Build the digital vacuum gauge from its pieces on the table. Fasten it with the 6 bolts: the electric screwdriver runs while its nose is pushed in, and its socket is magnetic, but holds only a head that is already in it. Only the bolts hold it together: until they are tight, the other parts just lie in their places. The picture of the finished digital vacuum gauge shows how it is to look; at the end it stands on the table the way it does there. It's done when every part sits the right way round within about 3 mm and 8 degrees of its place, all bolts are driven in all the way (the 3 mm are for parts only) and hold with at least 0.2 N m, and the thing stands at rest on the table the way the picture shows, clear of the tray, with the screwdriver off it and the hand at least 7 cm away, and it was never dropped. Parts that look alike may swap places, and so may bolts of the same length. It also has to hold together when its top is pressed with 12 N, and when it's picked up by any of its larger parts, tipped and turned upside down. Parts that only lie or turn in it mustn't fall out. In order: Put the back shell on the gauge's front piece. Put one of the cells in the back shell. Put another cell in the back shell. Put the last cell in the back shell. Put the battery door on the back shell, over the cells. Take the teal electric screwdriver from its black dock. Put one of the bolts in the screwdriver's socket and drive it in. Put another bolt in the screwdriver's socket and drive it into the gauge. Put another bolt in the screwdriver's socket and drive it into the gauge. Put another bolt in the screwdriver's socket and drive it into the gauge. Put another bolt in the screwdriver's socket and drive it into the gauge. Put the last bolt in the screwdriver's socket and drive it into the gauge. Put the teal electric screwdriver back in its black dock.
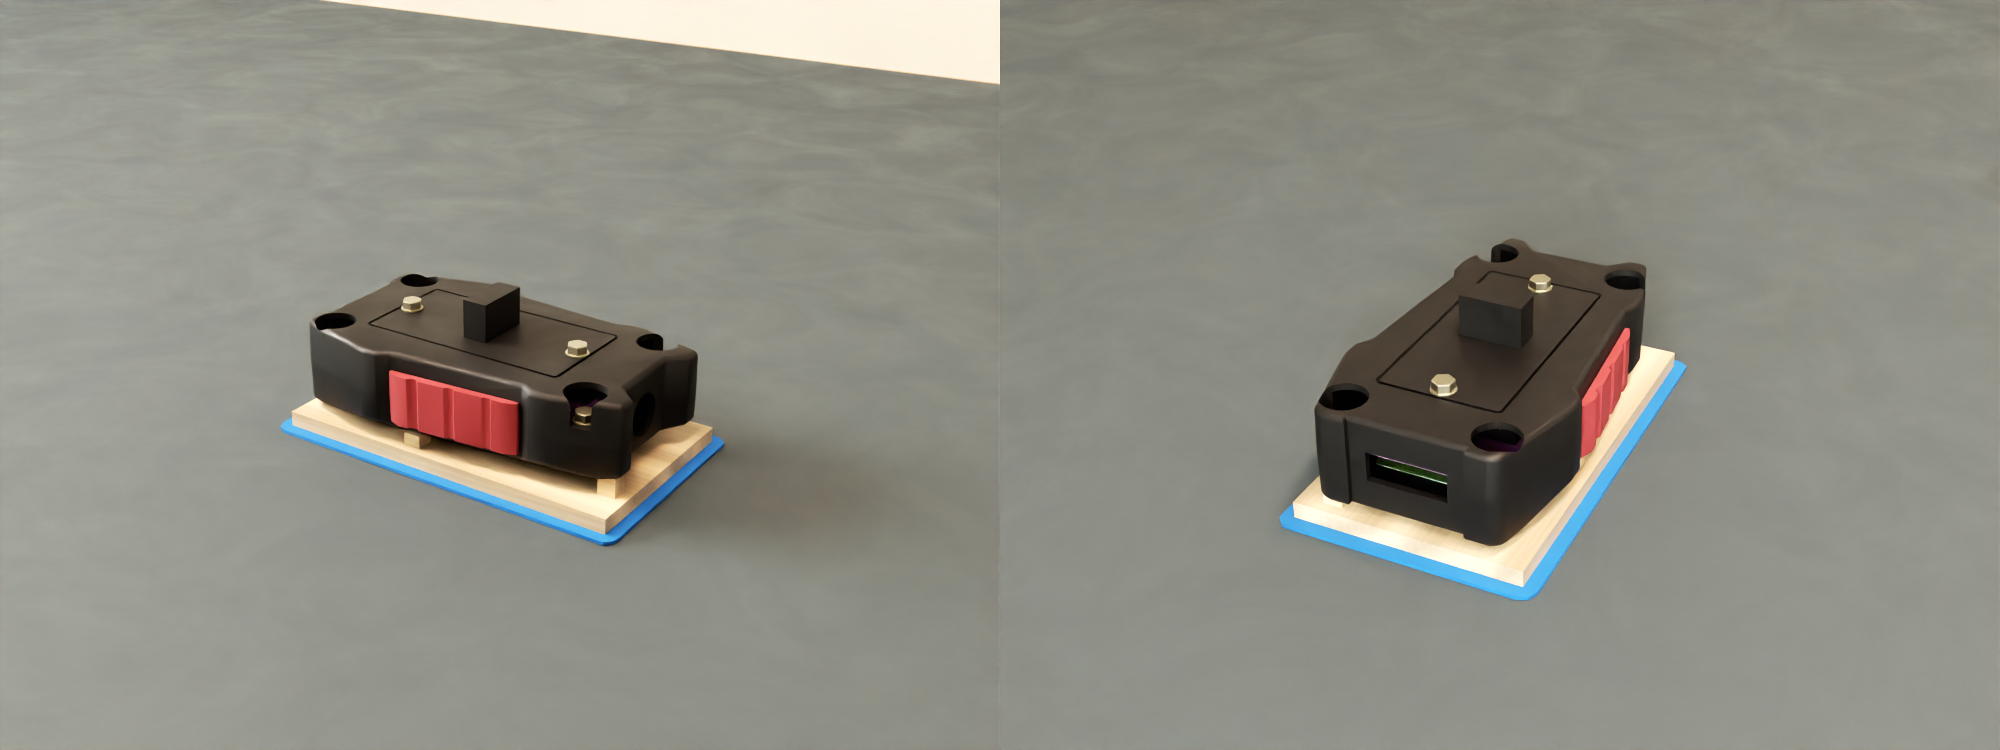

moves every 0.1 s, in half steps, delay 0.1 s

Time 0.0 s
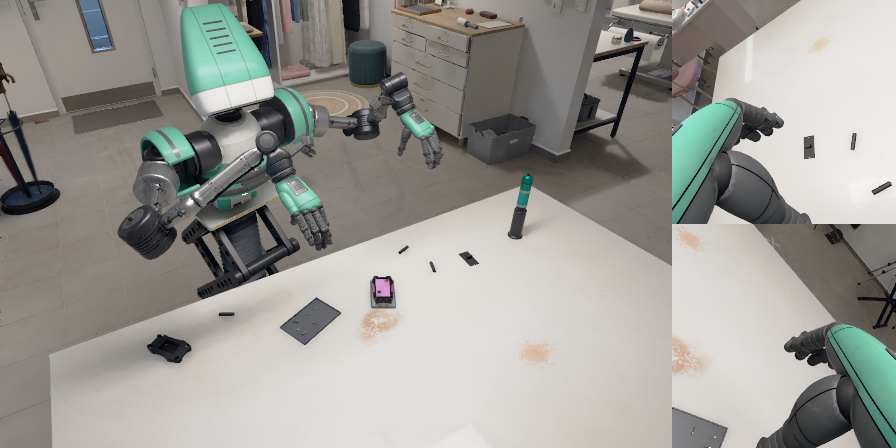C535 R476659475500600500570500429096t515488623i521606624m504606625r487607622l472604602e387649463 L548661566500600500430500571096t515512623i521394624m504394625r487393622l472396602e515668646

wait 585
R501500502502500499500
R502504508506498499500
R505508516511496495500
R508512525519494493500
R512514535527494490500e490512499
R514516545535492488500
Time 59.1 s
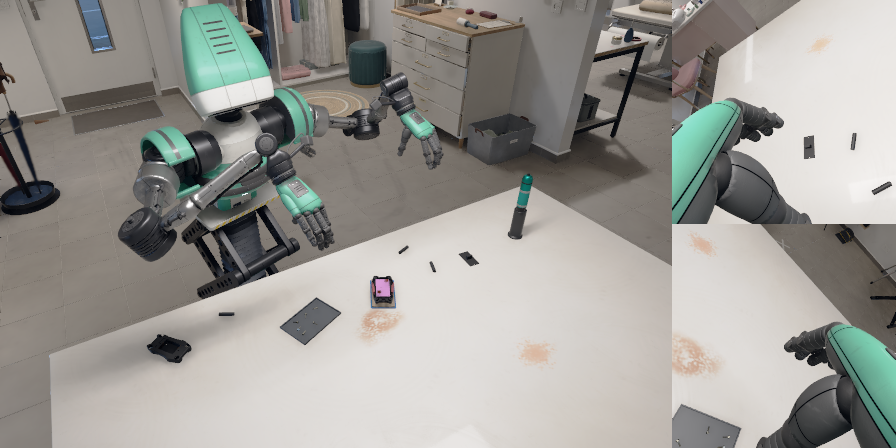C535 R478661479504599510573505431096t515488623i521606624m504606625r487607622l472604602e387651463 L549662566500600500430500571096t515512623i521394624m504394625r487393622l472396602e515668646

R514514557543492485500e486520499
R515510566552492485500
R513502574561494484500e482528502
R511490580570496480500e476530503
R508474582579500480500e472532503
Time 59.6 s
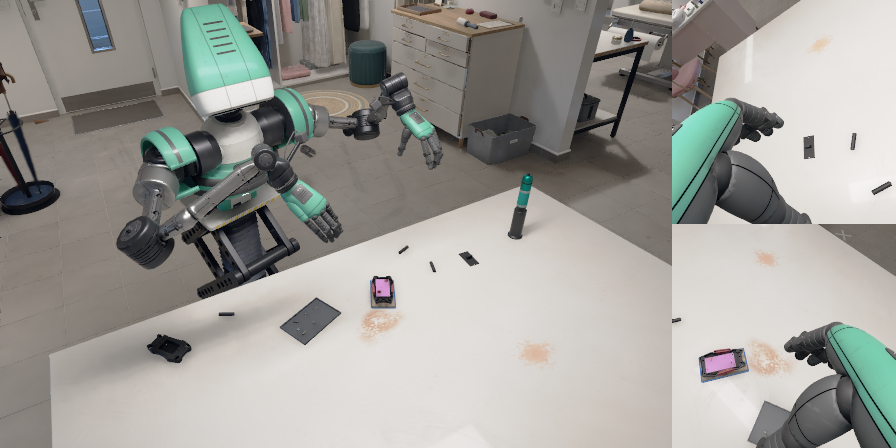C535 R482663497514584552578523442096t515488623i521606624m504606625r487607622l472604602e382658463 L549662566500600500430500571096t515512623i521394624m504394625r487393622l472396602e515668646

R503458578587502482500e471538506
R501438567597506485500e469540507
R500420549605510487500e466540509
R497406525611514490500e462540511
R495396496618516493500e459540513
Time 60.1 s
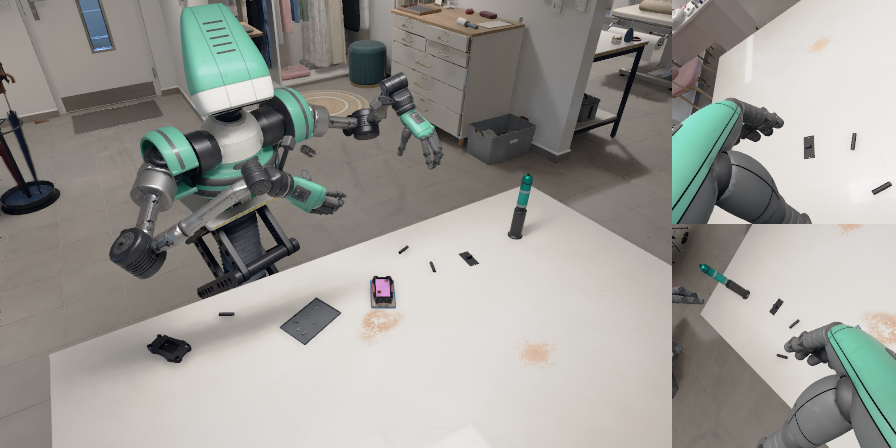C535 R483646516526517595581550469096t515488623i521606624m504606625r487607622l472604602e375667465 L549662566500600500430500571096t515512623i521394624m504394625r487393622l472396602e515668646

R493394462626520498500e457538515
R494402426630522502500e454538517
R495422388634524507500
R495448358637526512500e453532522
R491484336639526516500
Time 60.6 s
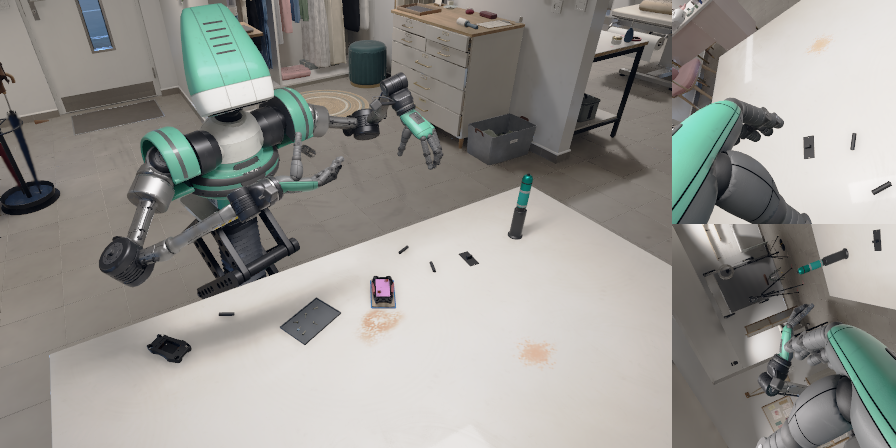C535 R482619498543426552578559519096t515488623i521606624m504606625r487607622l472604602e363676469 L549662566500600500430500571096t515512623i521394624m504394625r487393622l472396602e515668646

R488526324641528519500
R483570323640530522500
R476612334638532526500e448512522
R465650355637532528500
R453682386637532531500e452510525
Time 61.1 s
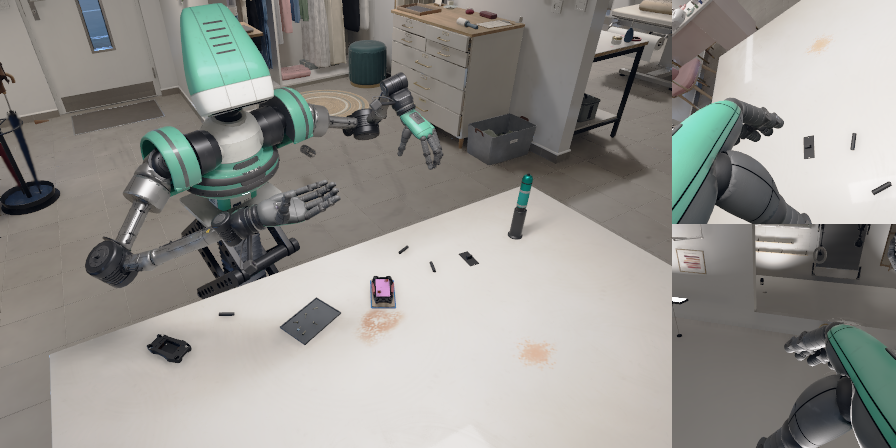C535 R479634450558441443580526554096t515488623i521606624m504606625r487607622l472604602e350680474 L549662566500600500430500571096t515512623i521394624m504394625r487393622l472396602e515668646

R436698419636536534500e453508527
R416712455637538536500
R395710489638544533500e448496527
R382688514632552527500
R386646525616558518500
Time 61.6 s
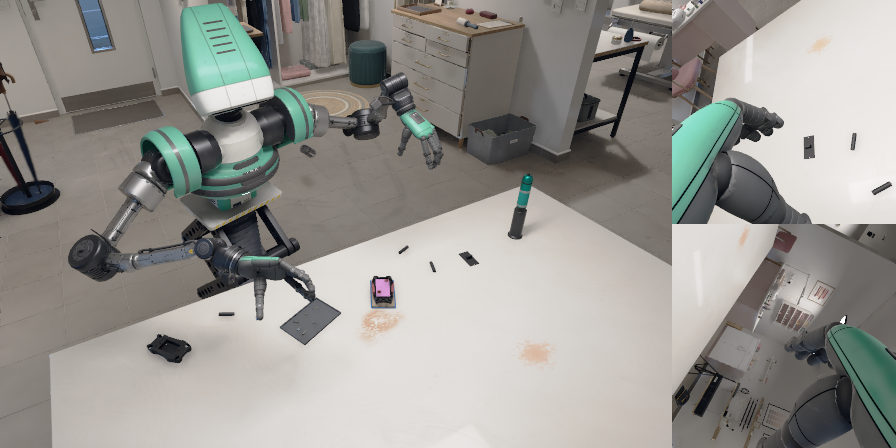C535 R461684435538540416592494538096t515488623i521606624m504606625r487607622l472604602e340680480 L549662566500600500430500571096t515512623i521394624m504394625r487393622l472396602e515668646

R399600520595560510500e461484521
R414568513575560503500e468480517
R428544505558558499500e472478512
R439530500547556497500e476482510
R447522495537552496500e479484508
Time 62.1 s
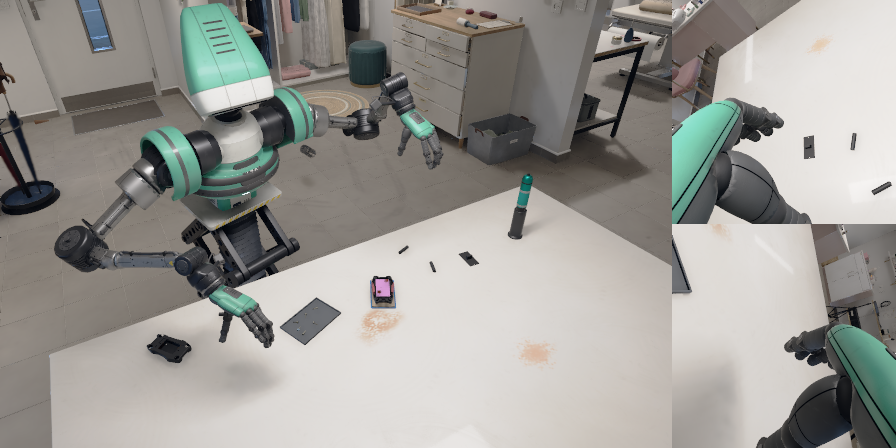C535 R433713441501594467597491476096t515488623i521606624m504606625r487607622l472604602e328675486 L548662566500600500430500571096t515512623i521394624m504394625r487393622l472396602e515668646

R455514492530548496500e484484508 L500498500
R463510492526542496500e487482506
R468506494523536495500e489482505
R475506497518532496500e489486502
R481504495514526496500e492490502
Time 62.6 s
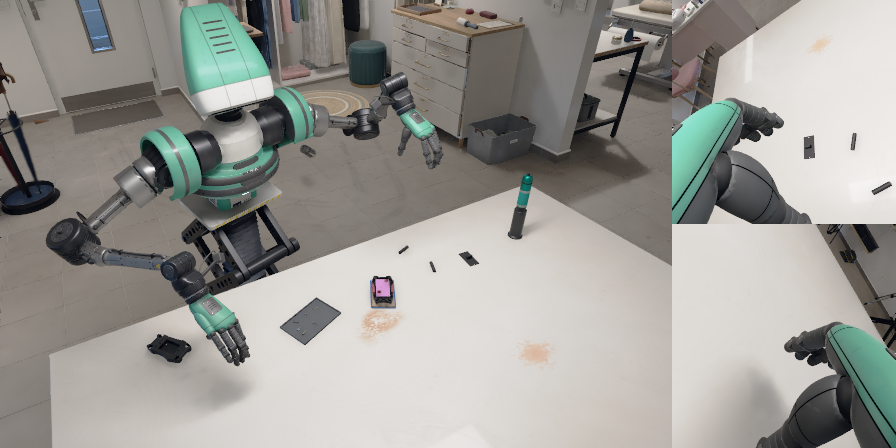C535 R423716440498600493580497440096t515488623i521606624m504606625r487607622l472604602e325671488 L548661566500600500430500571096t515512623i521394624m504394625r487393622l472396602e515668646

R485504495510520496500e494492501
R489500497506516499500
R493502500504510500500
R497498499
hold
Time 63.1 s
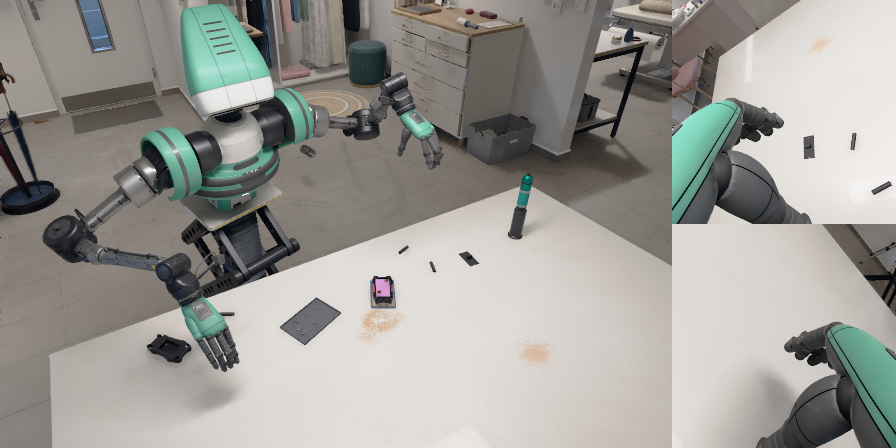C535 R420717439500600500570500429096t515488623i521606624m504606625r487607622l472604602e324671488 L548661566500600500430500571096t515512623i521394624m504394625r487393622l472396602e515668646

hold
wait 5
B500499500
B498495499
B495489497
B492481496
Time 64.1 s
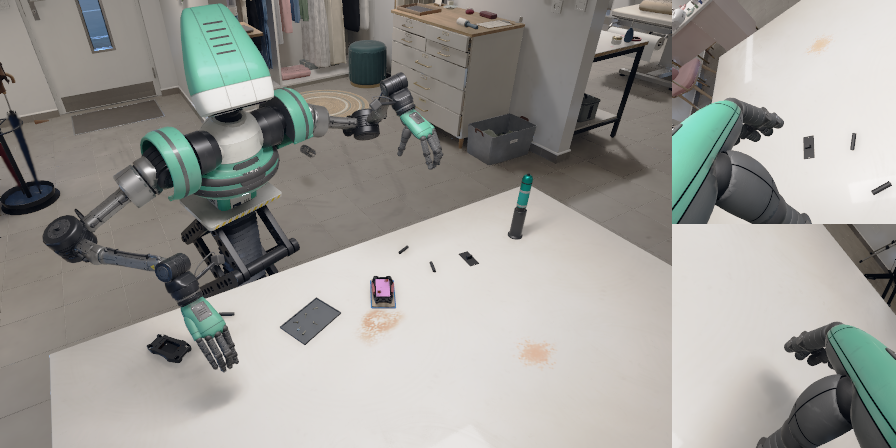C535 R419717439499600500570500429096t515488623i521606624m504606625r487607622l472604602e321671488 L548662565500600500430500571096t515512623i521394624m504394625r487393622l472396602e513668644

B490474494
B487467493
B485462491
B483457490
B481453489
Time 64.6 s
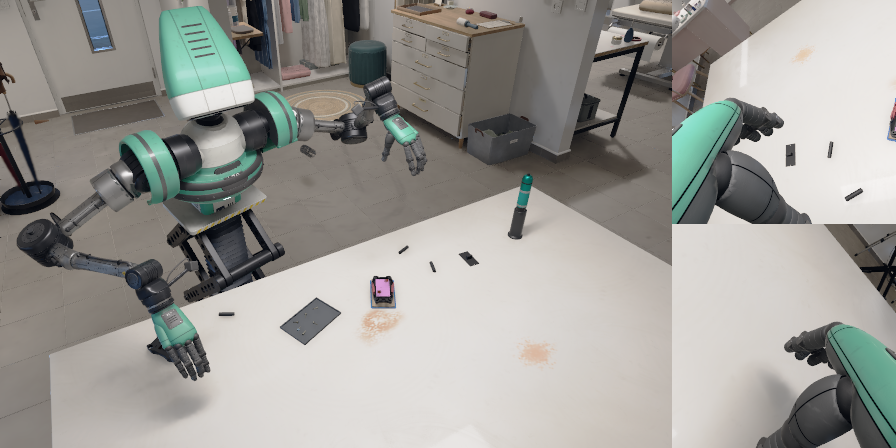C535 R399717432499600500568500427096t515488623i521606624m504606625r487607622l472604602e302671483 L531662555500600500432500573096t515512623i521394624m504394625r487393622l472396602e498668634

B480450489
B480449489
B480449488
B480450489
B481452489
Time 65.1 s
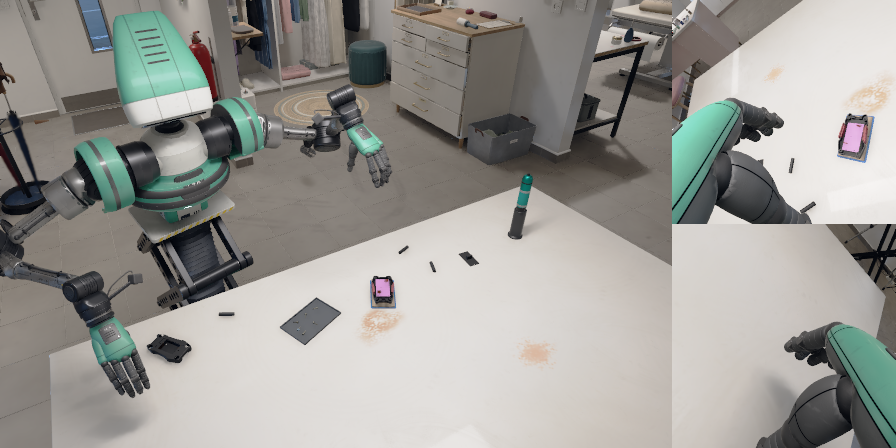C535 R367717422500600500565500424096t515488623i521606624m504606625r487607622l472604602e272671477 L504661539500600500435500576096t515512623i521394624m504394625r487393622l472396602e474668620

B482456490
B484460491
B486466492
R503498501 B489472493
B491479495
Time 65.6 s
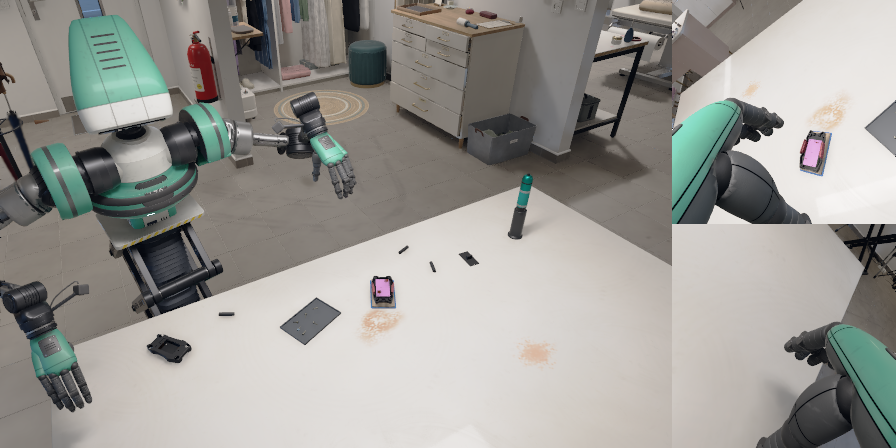C535 R343717415500600500563500422096t515488623i521606624m504606625r487607622l472604602e252671473 L483661529500600500437500578096t515512623i521394624m504394625r487393622l472396602e458668611

B494485497
hold
hold
hold
hold
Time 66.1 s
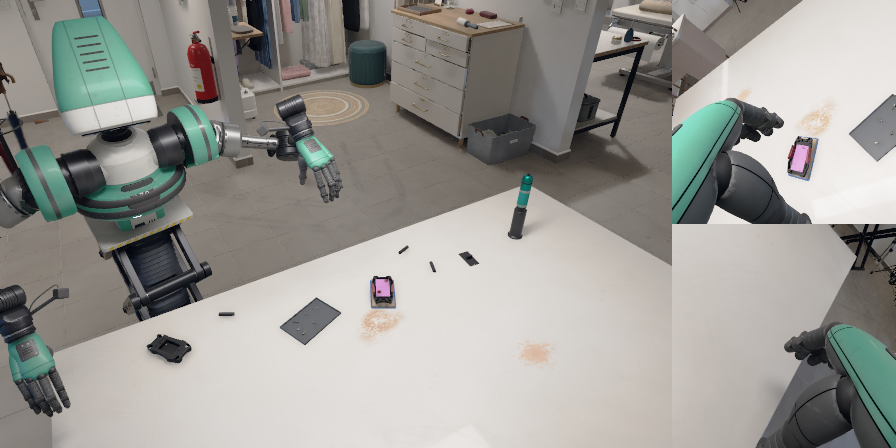C535 R335717413500600500562500422096t515488623i521606624m504606625r487607622l472604602e245671472 L477661525500600500438500578096t515512623i521394624m504394625r487393622l472396602e452668608

hold
hold
hold
hold
hold
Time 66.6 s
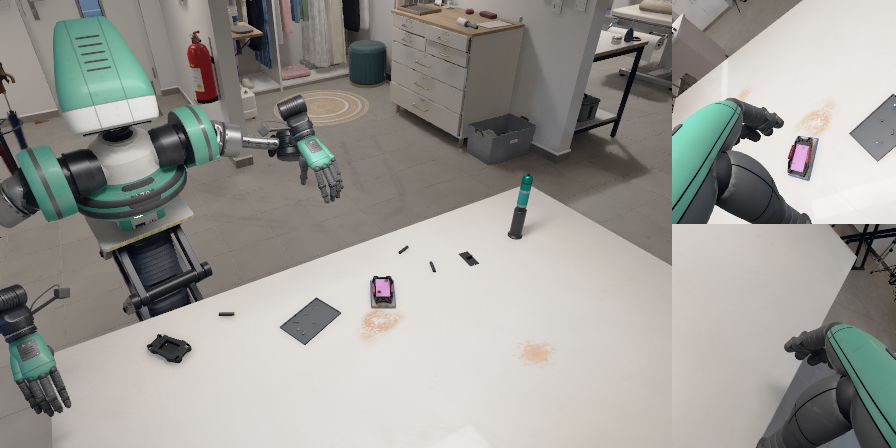C535 R335717413500600500562500422096t515488623i521606624m504606625r487607622l472604602e245671472 L477661525500600500438500578096t515512623i521394624m504394625r487393622l472396602e452668608

hold
hold
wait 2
Li501500500r500508501l500501501
Li502500500m501500500r500538496l502520507
Lm502500500r502562471l505552498
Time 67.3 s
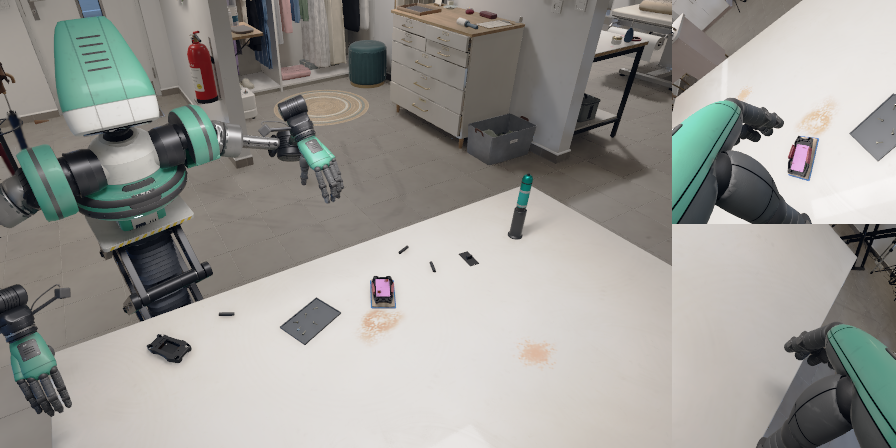C535 R336717413500600500562500422096t515488623i521606624m504606625r487607622l472604602e245671472 L477661525500600500438500578096t515512623i522395624m504394625r487400622l472397603e452668608

Li502500500r502552451l507561471
Lr503524452l505539452
Lr501504474l502512465
Ll500500484
Lr500500498
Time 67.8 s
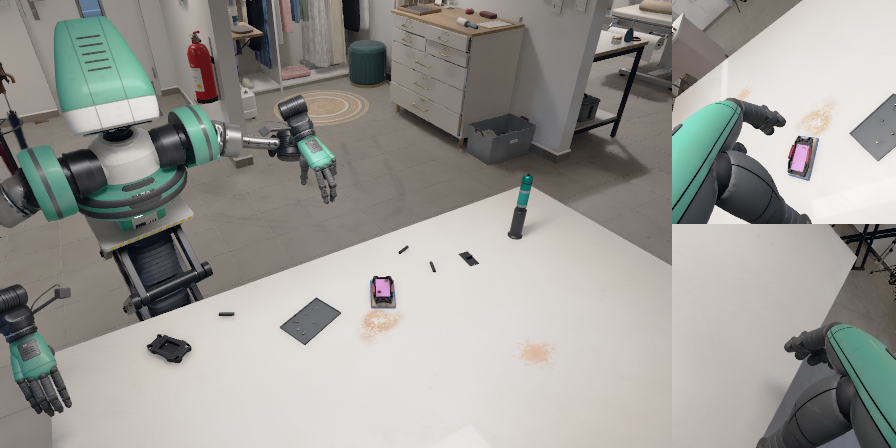C535 R335717413500600500562500422096t515488623i521606624m504606625r487607622l472604602e245671472 L477661525500600500438500578096t515512623i524395624m506394625r490460567l479462564e452668608

Lr500500499l500499497
hold
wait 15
Lt500498500i500504501m500502500
R510500496 L488508491500504500500t500495501i500508501m500505500
R521500489 L472520482500508500500t500495501
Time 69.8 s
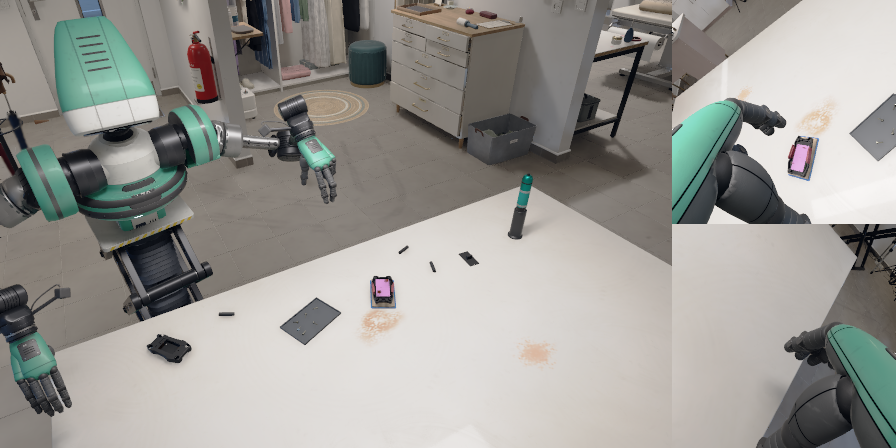C535 R336717413500600500562500422096t515488623i521606624m504606625r487607622l472604602e245670472 L476662525500600500439500579096t515510623i524399625m506396625r490460566l478461560e452669608

R533498482 L451532467500514500500t500494501m500505500
R539498479 L436538453500518500500t500497501m500501500
R533498482 L432546446500522500500t500489502i499505501m500505501r500500498l501500498
R524500490 L435550444500522500500t500481501i499509501m500509500r500500497l501500497
R512500497 L434552446498522501500t501479501i499510501m500510500r500500497
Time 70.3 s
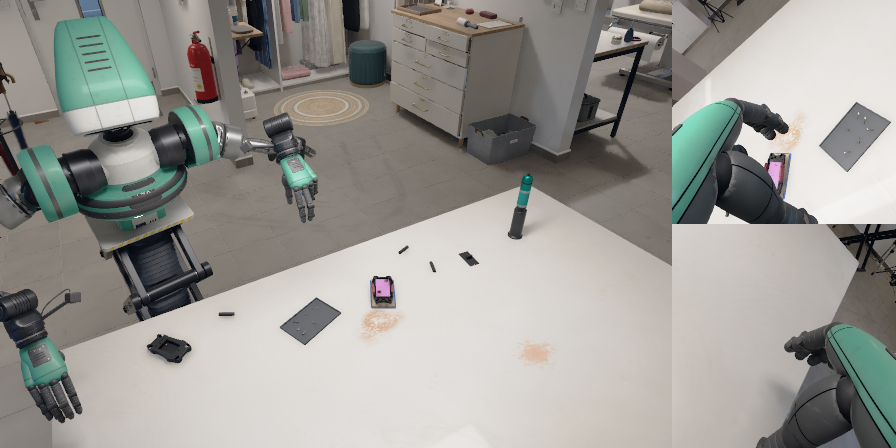C535 R344717409499600500562501422096t515488623i521606624m504606625r487607622l472604602e251669465 L463671515501600500450500587081t515500626i523406626m506402626r490460565l479461559e452672605

L431550449498522501500t500508498i500495499m501498499r500500502l500500501
R500498500 L428550448498522501500r500500502
L426548445498522501500m500495500r500500502
L425550443500522500500l500500501
L426554445500522500500t500502500
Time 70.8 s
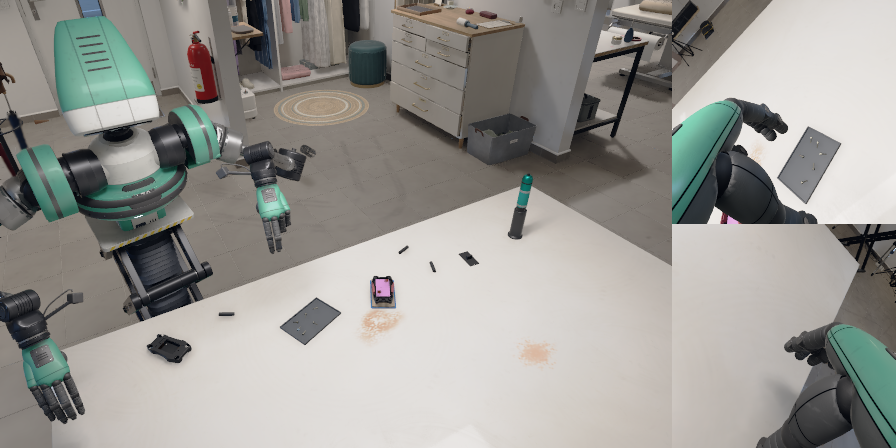C535 R345717409500600500562500422096t515488623i521606624m504606625r487607622l472604602e252671464 L443686499500600500470500595085t515503624i523403625m506403625r490460566l479461559e450682593

L427554446498522501500
L428554448498522501500
L428552448498522501500
L427552446500522500500
L428554443500522500500
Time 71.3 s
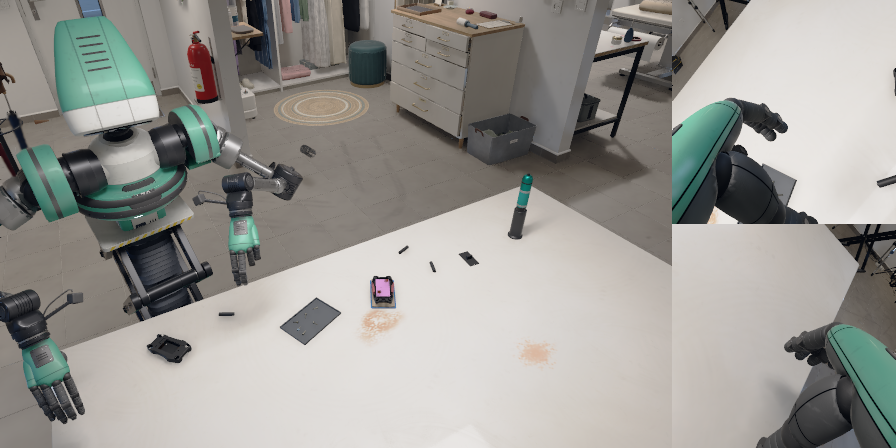C535 R345717409500600500562500422096t515488623i521606624m504606625r487607622l472604602e252671464 L424700485500600500490500599086t515504624i523403625m506403625r490460566l478461560e446690581

L431558441497522499500
L433556445497522499500
L435554448498522501500
L435550451498520501500
L435548451498520501500
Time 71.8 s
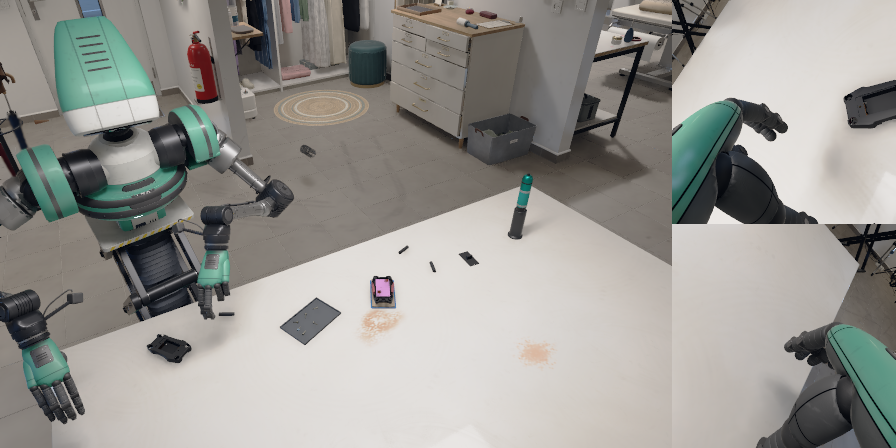C535 R345717409500600500562500422096t515488623i521606624m504606625r487607622l472604602e252671464 L407714471500600500509500600086t515504624i523403625m506403625r490460566l478461560e438697568

L436546450500520500500
L440546452500520500500
L446546454497518499500
L449544459498516501500
L458534467498512501500
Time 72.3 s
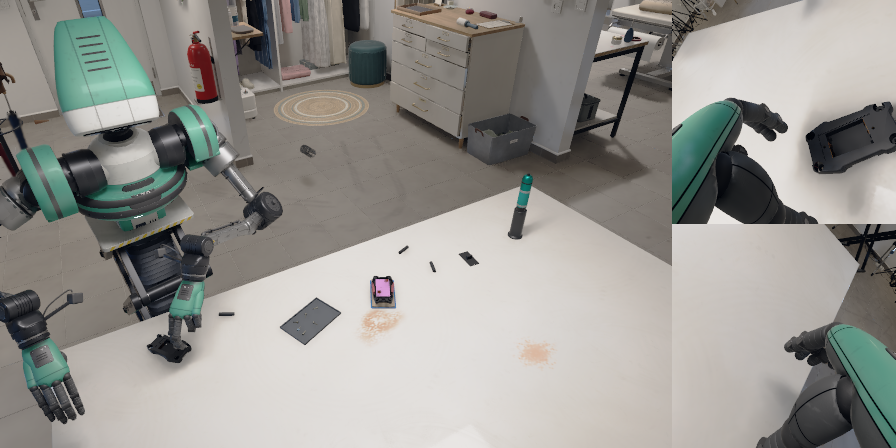C535 R345717409500600500562500422096t515488623i521606624m504606625r487607622l472604602e252671464 L392726459500600500526500597086t515504624i523403625m506403625r490460566l478461560e430700556

L470520478498510501500
L484510489
hold
hold
hold
hold
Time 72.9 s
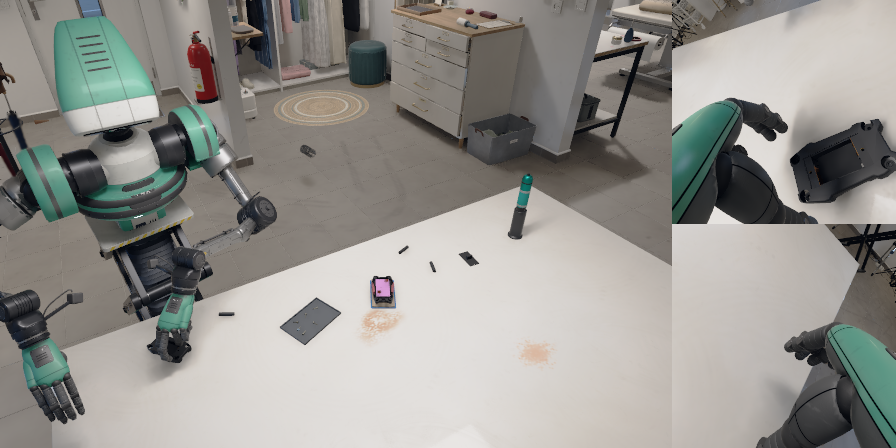C535 R345717409500600500562500422096t515488623i521606624m504606625r487607622l472604602e252671464 L387729455500600500530500595086t515504624i523403625m506403625r490460566l478461560e428700554

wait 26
L498504501
L490518504
L486530504
L486532504
L489528502
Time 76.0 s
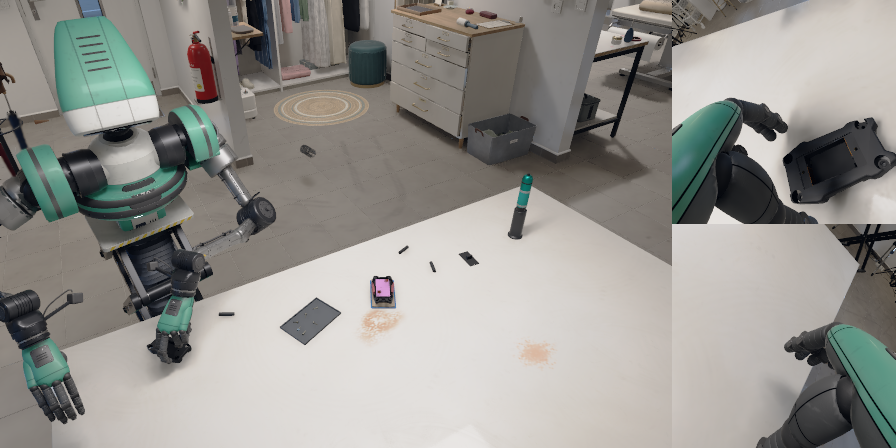C535 R345717409500600500562500422096t515488623i521606624m504606625r487607622l472604602e252671464 L386733456500600500530500595086t515504624i523403625m506403625r490460566l478461560e426702555

L494524501
L497518502
L499510503
hold
hold
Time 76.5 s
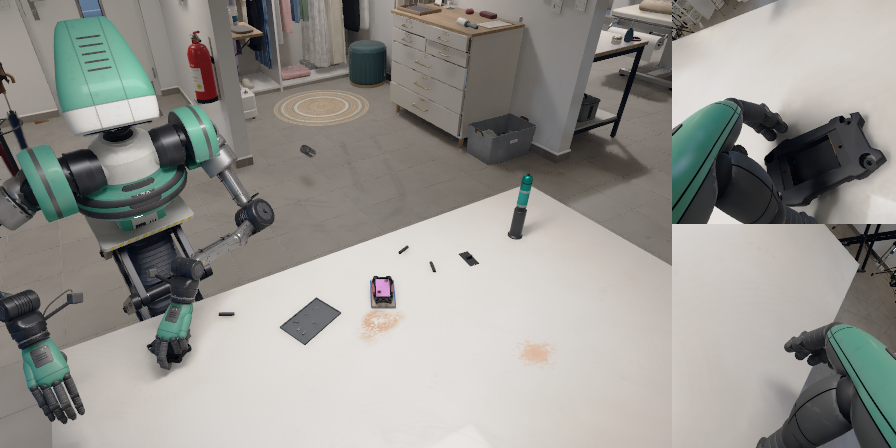C535 R345717409500600500562500422096t515488623i521606624m504606625r487607622l472604602e252671464 L384738456500600500530500595086t515504624i523403625m506403625r490460566l478461560e425703556

Lt500498500i500502500m500502500
Lt500495500i500505500m500505500
Lt500495500i500505500
Lt500495500i500505500m500505500
Lt500495500i500506500m500505500
Lt500495500i501505500m500505500
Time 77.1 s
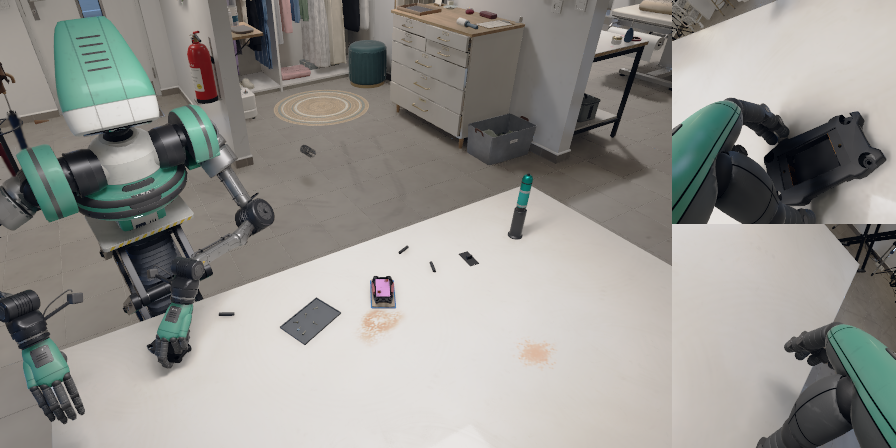C535 R345717409500600500562500422096t515488623i521606624m504606625r487607622l472604602e252671464 L384738456500600500530500595071t515497624i523410625m506410625r490460566l478461560e425703556

Lt500495500i501505500m500505500
Lt500495500i500505500m500505500
Lt500496500i500505500m500505500
Lt500501500i500501500m500505500
Lt500501500m500505500
Lt500493500i499503500m500502500
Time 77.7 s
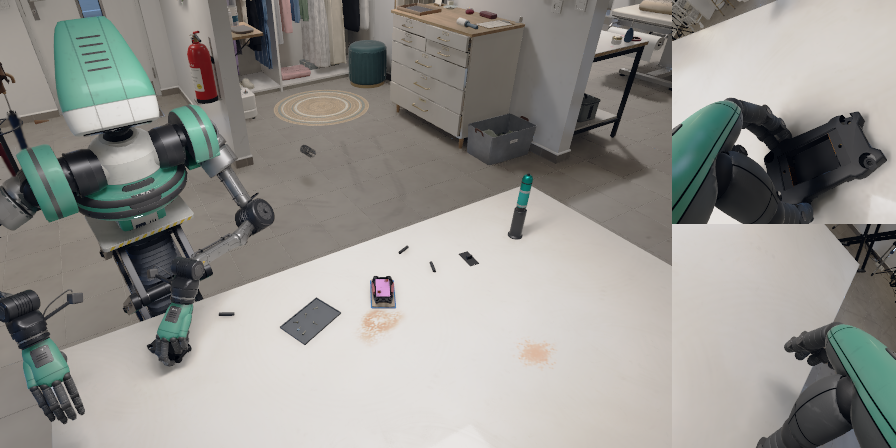C535 R345717409500600500562500422096t515488623i521606624m504606625r487607622l472604602e252671464 L384738456500600500530500595062t515494624i524416625m506418626r490460566l478461560e425703556

Lt501484499i499507500m500504499r500500498l500500497
Lt501477498i499510499m500507498r500500497l501500497
Lt501480498m500508498r500500497
Lt501479498i499512499m500510498r500500497l501499498
Lr500500497l501499498
Lr500500497l500500498
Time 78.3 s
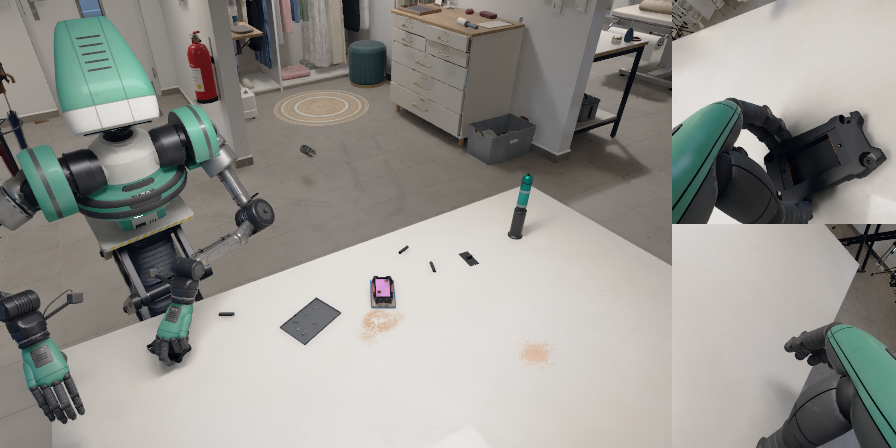C535 R345717409500600500562500422096t515488623i521606624m504606625r487607622l472604602e252671464 L384738456500600500530500595059t515491624i524417625m506418625r490460561l479460555e425703556

Lr500500497l500500498
Ll500500498
Lr500499498l500499498
Lr500499498l500499498
hold
Lr499499499l500499499
hold
Lr500498499
hold
